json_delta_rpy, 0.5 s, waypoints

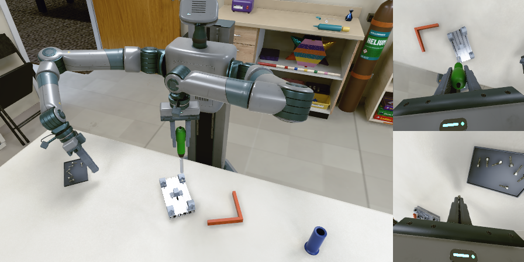R 552 -283 61, -1 48 -88, -72 -61 -33, 3. L 458 73 238, 0 0 -100, 43 -90 0, 36. Base. Camera 1135 379 889, -73 -27 -63, -35 94 1

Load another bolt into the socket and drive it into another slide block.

{"right": {"position": {"x": -18.5, "y": 52.8, "z": 3.4}, "rotation": {"roll": 2.7, "pitch": -21.5, "yaw": 28.5}, "grip": 0.00}, "left": {"position": {"x": -0.1, "y": 0.4, "z": 0.6}, "rotation": {"roll": -0.1, "pitch": 0.1, "yaw": 0.0}, "grip": 0.21}}
